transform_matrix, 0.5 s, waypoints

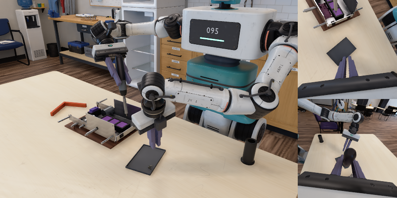R 434 -189 267, 24 76 -60, 96 -29 2, 30. L 473 -4 97, -27 -21 -94, -93 29 21, 9. Base. Camera 990 442 577, -67 -61 -42, -67 74 -1
right matrix: 0.156 0.958 0.242 0.434 0.580 -0.288 0.762 -0.189 0.800 0.021 -0.600 0.267; gripper: 0.030
left matrix: -0.231 -0.934 -0.274 0.473 -0.934 0.292 -0.207 -0.004 0.273 0.208 -0.939 0.097; gripper: 0.009
base: 0.000 0.000 0.000

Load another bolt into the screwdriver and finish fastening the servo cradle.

right matrix: 0.028 0.999 0.036 0.440 0.740 -0.045 0.671 -0.393 0.672 0.008 -0.741 0.255; gripper: 0.000
left matrix: 0.043 -0.999 -0.016 0.484 -0.984 -0.045 0.174 0.004 -0.174 0.008 -0.985 0.037; gripper: 0.010
